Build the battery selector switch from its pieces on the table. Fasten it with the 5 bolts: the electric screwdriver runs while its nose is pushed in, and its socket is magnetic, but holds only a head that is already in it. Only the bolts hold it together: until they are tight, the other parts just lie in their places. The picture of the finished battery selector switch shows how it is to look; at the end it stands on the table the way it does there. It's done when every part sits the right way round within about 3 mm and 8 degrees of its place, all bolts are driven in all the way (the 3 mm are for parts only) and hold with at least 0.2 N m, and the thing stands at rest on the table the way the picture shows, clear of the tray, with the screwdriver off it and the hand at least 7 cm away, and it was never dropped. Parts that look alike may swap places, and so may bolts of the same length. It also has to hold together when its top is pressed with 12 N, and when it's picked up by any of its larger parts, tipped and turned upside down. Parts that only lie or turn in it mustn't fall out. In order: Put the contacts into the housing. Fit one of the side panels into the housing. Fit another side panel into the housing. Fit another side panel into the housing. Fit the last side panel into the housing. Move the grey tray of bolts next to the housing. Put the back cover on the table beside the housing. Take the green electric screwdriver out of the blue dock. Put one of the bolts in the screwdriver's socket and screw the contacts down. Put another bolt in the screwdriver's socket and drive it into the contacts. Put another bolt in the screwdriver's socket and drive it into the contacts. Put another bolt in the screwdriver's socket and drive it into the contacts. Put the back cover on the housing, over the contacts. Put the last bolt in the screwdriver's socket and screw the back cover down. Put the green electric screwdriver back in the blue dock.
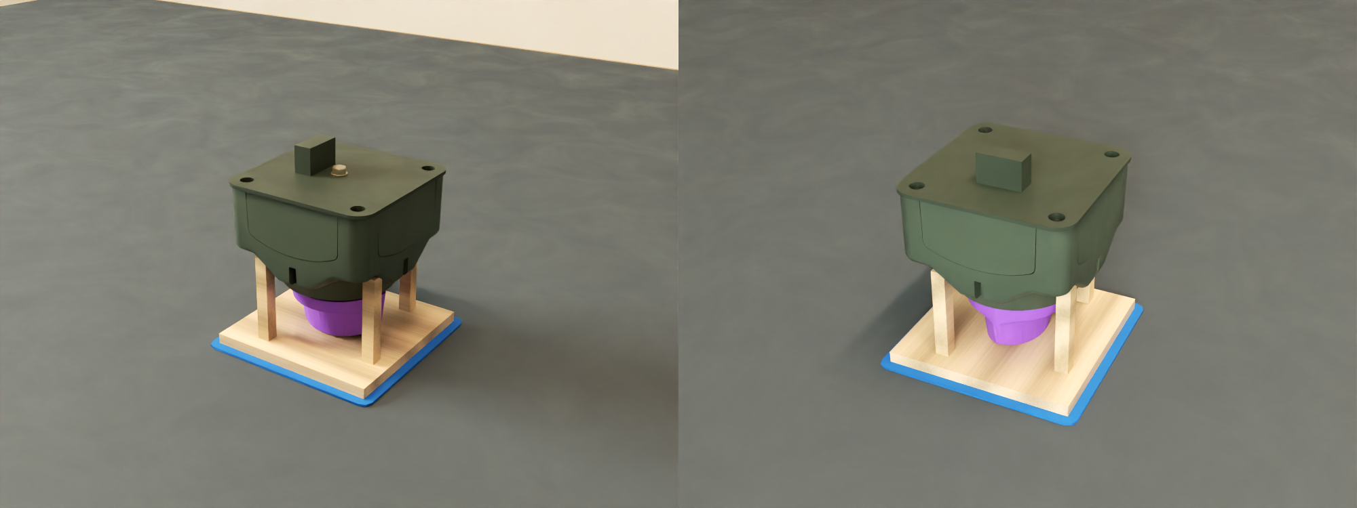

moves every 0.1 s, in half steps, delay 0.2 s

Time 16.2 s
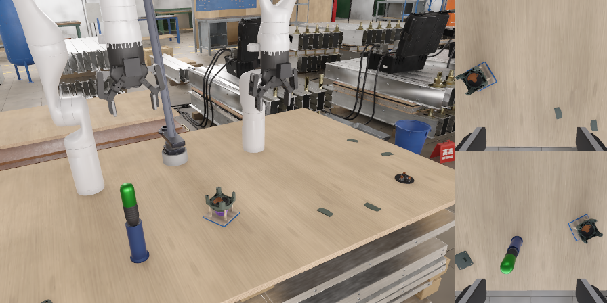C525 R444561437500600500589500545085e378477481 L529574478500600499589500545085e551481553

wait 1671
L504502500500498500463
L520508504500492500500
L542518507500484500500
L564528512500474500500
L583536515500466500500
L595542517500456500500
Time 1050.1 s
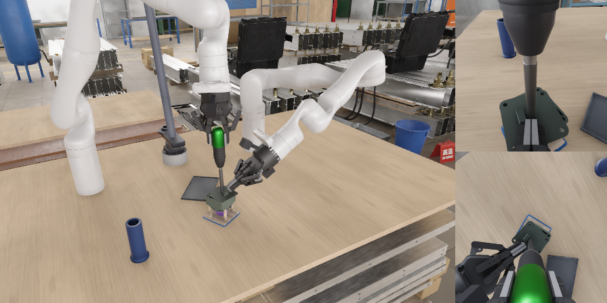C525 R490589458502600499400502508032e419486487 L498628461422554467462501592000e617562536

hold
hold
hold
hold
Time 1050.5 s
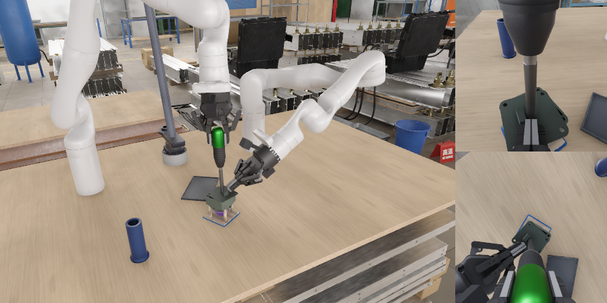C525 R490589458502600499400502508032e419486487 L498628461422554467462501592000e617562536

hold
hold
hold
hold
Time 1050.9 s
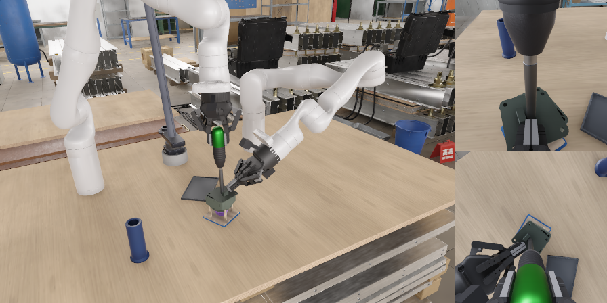C525 R490589458502600499400502508032e419486487 L498628461422554467462501592000e617562536

hold
hold
hold
hold
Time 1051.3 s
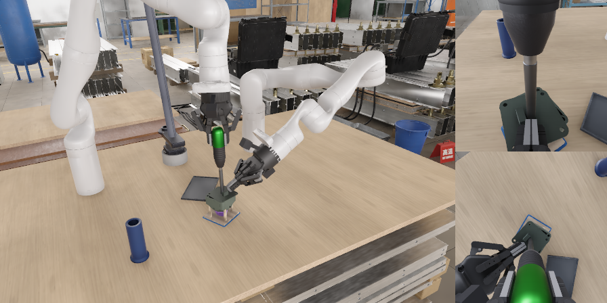C525 R490589458502600499400502508032e419486487 L498628461422554467462501592000e617562536

hold
hold
hold
hold
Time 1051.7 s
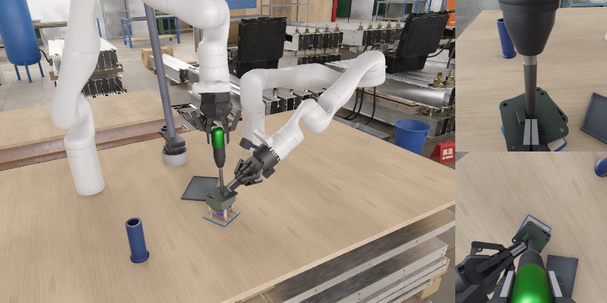C525 R490589458502600499400502508032e419486487 L498628461422554467462501592000e617562536

hold
hold
hold
hold
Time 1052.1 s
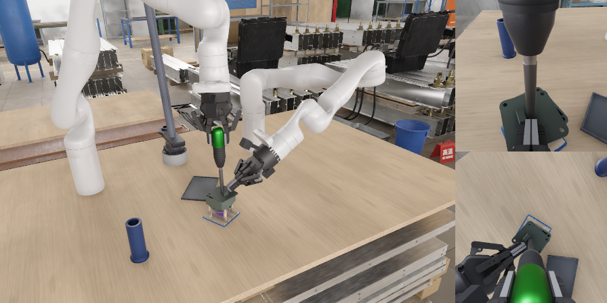C525 R490589458502600498400502508032e419486487 L498628461422554467462501592000e617562536

hold
hold
hold
hold
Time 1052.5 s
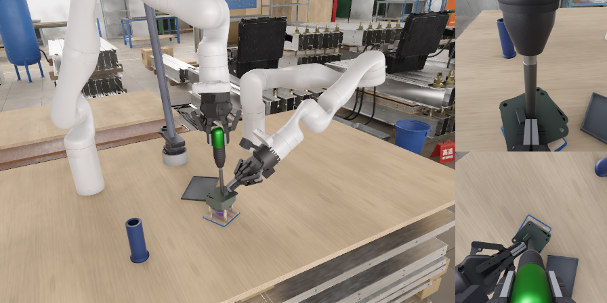C525 R490589458502600499400502508032e419486487 L498628461422554467462501592000e617562536

hold
hold
hold
hold
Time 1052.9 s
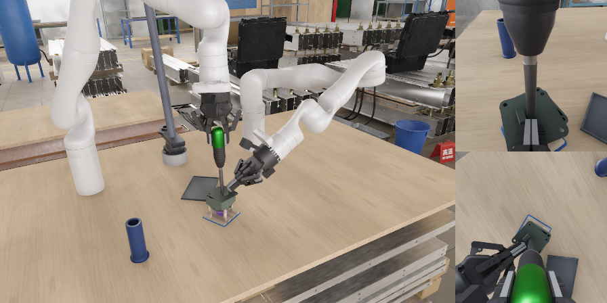C525 R490589458502600498400502508032e419486487 L498628461422554467462501592000e617562536

hold
hold
hold
hold
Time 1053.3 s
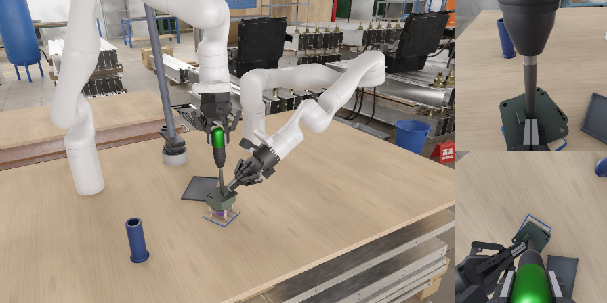C525 R490589458502600499400502508032e419486487 L498628461422554467462501592000e617562536

R497512501
R499510502
R502510501
R504508500
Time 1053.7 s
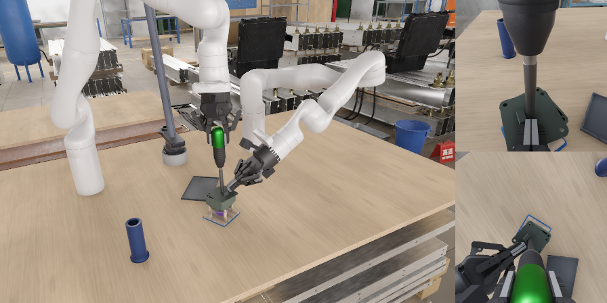C525 R490589458501600499400501508032e420486486 L498628461422554467462501592000e617562536

R504506500
R501502503
R499500502
R501500503
